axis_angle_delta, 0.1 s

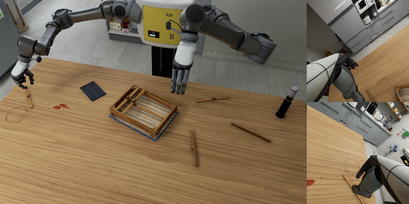R 547 -647 896, -14 0 -99, 87 -48 -12, 12, tips 15 31 134, 16 71 136, 7 47 80, -11 43 72. L 618 181 1180, 0 0 -100, -100 0 0, 104, tips 9 10 133, 25 -112 135, 7 -113 135, -11 -113 131. Base. Camera 1333 275 1816, -66 -18 -73, -26 97 -1

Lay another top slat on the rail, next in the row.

right position: -1.3 -4.2 1.3; rotation: -0.10 -0.33 -0.94 13.0; gripper: 1.2; thumb: 0.0 0.0 0.0; index: 0.1 -0.1 0.0; middle: 0.0 0.0 0.0; ring: 0.0 0.0 0.0
left position: 0.0 0.0 0.0
base: 0.0 0.0 0.0
